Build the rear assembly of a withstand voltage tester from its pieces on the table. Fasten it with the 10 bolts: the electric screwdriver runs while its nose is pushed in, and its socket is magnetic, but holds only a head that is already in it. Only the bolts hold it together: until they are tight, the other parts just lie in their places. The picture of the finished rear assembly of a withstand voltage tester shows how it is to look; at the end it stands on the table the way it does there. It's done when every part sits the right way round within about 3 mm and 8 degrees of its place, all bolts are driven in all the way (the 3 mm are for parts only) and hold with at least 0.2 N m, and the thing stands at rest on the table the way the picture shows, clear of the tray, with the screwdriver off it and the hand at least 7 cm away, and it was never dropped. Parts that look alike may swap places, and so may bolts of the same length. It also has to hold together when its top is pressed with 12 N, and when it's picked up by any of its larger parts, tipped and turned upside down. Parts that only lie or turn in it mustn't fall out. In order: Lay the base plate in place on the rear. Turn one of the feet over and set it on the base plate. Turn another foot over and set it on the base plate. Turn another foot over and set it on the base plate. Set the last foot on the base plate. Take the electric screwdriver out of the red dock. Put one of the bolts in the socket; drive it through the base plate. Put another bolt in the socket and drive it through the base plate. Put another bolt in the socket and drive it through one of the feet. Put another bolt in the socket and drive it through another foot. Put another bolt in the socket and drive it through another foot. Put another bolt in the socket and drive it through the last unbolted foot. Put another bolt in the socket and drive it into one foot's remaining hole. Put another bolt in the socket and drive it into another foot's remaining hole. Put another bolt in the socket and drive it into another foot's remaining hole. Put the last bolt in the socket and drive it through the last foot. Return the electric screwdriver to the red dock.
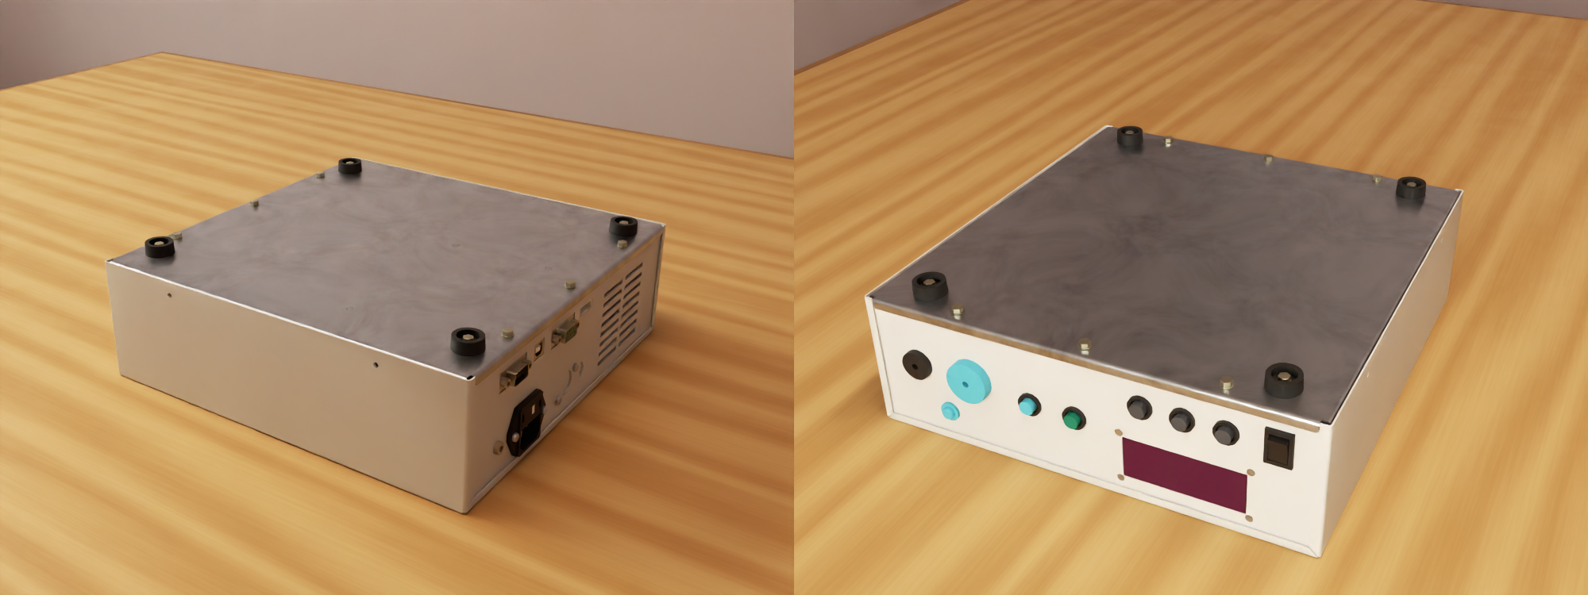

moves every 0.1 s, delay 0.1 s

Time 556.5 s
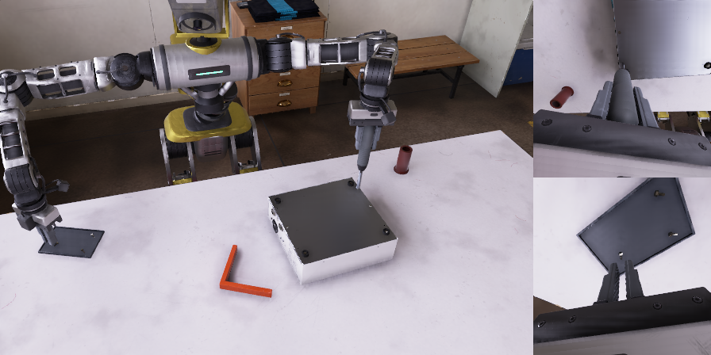C540 R353729455501600500589499455011e329650519 L563679495499600500400499498030e581640564

hold
L501505500
L501506500
L501506500
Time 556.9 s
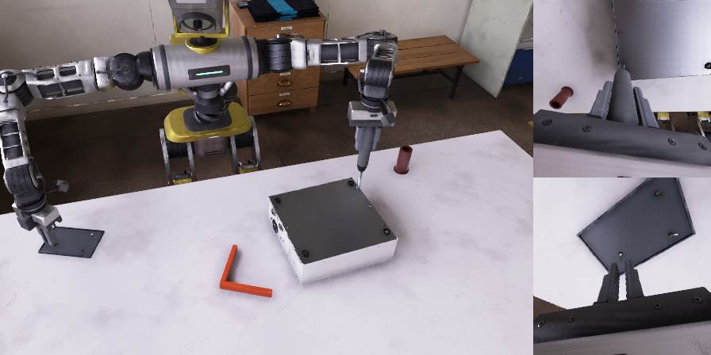C540 R353729455501600500589499455011e329650519 L563680495500600500400500498030e581640564

L501506500
L501506500
L501507500
hold
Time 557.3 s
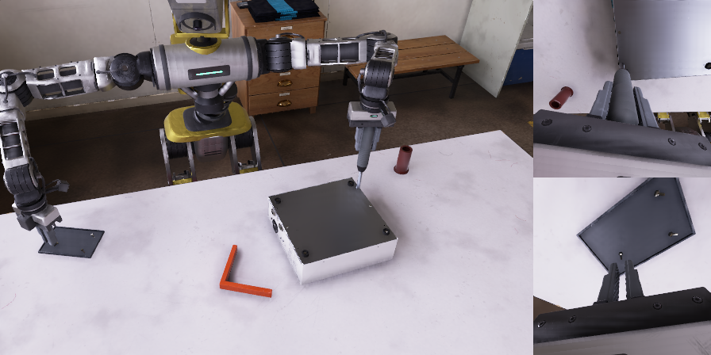C540 R353729456501600500589499455011e329650519 L563680495500600500400500498030e581641564

hold
hold
hold
L501507500
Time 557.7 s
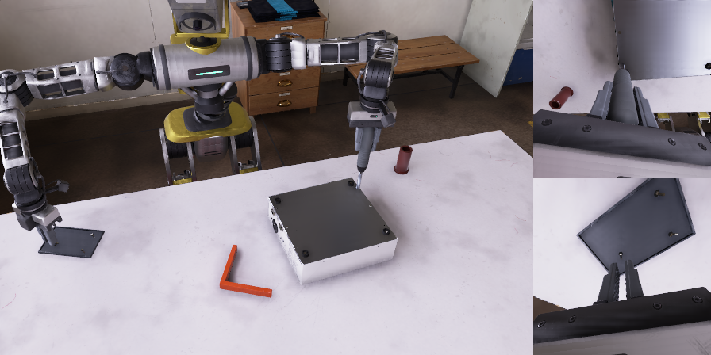C540 R353729455501600500589499455011e329650519 L563680495500600500400500498030e581641564

hold
hold
hold
hold
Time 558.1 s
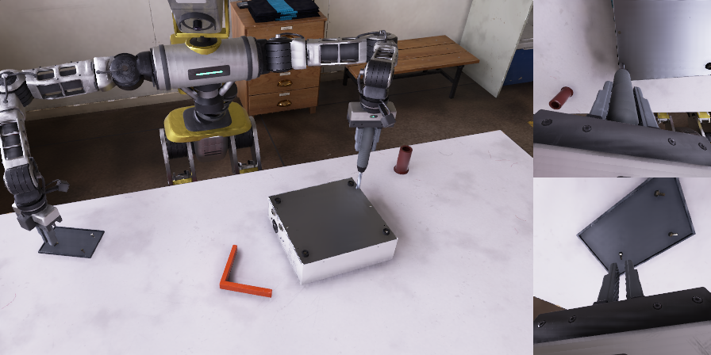C540 R353729455501600500589499455011e329650519 L563680495500600500400500498030e581641564

hold
hold
L501507500
hold
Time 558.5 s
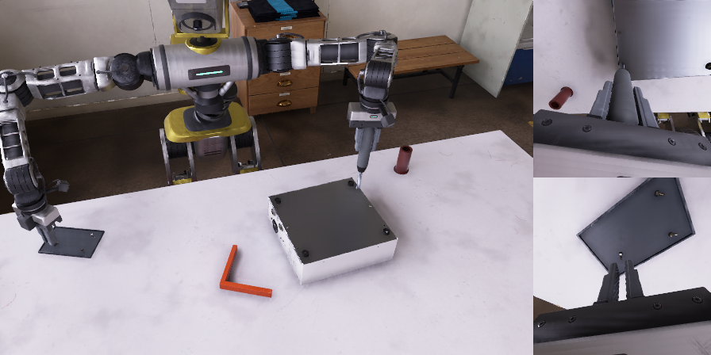C540 R353729455501600500589499455011e329650519 L563680495500600500400500498030e581641564

hold
hold
hold
L501507500
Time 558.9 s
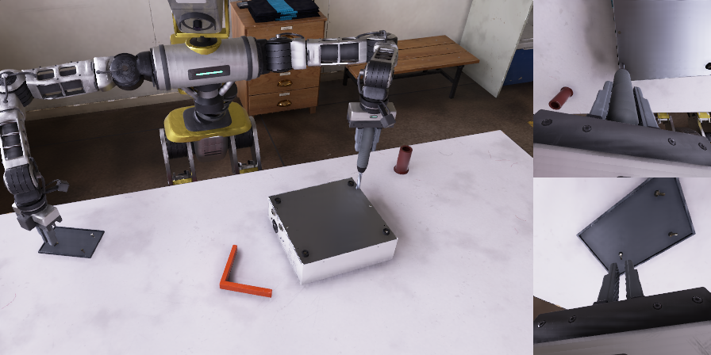C540 R353729455501600500589499455011e329650519 L563680495500600500400500498030e581641564

hold
L501507500
hold
L501507500
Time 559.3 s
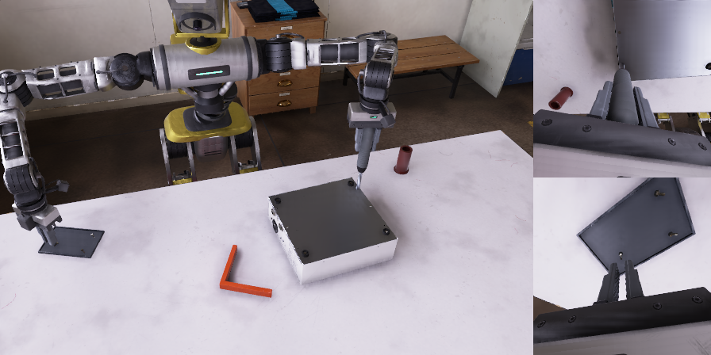C540 R353729455501600500589499455011e329650519 L563681496500600500400500498030e581641564

hold
hold
L501507500
hold
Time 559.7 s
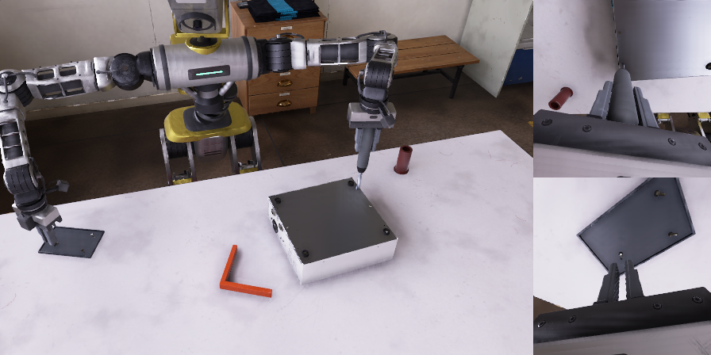C540 R353729456501600500589499455011e329650519 L563681496500600500400500497030e581641564

hold
L501507500
hold
hold
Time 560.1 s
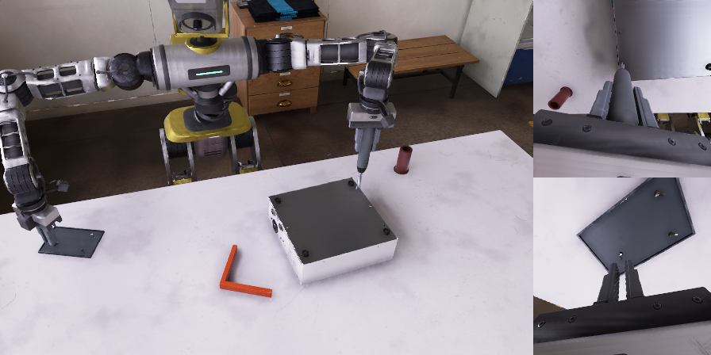C540 R353729456501600500589499455011e329650519 L563681496500600500400500497030e581641564

hold
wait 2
Le500546488
Re500501500
Le500532494
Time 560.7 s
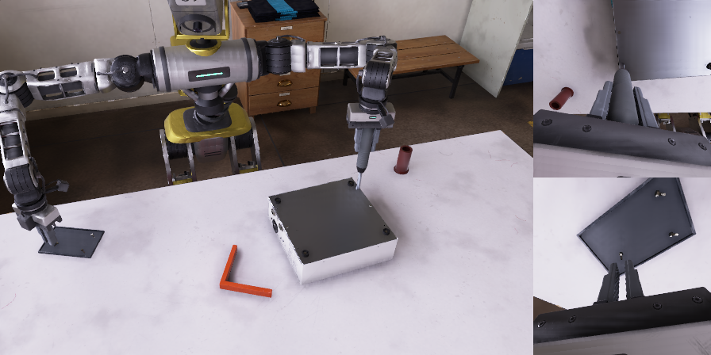C540 R353729455501600500589499455011e329651519 L563680495500600501400500498030e581648561

hold
hold
L501507500501500499500
hold
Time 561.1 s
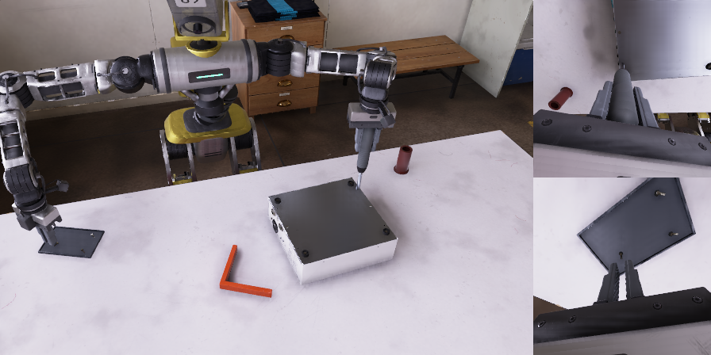C540 R353729455501600500589499455011e329651519 L563681496500600500400500497030e581652560

L501507500
hold
R501501500
R501503500500502501500 L501505500
R501506500500505501500 L501502500
R501509500500507500500 L501498501
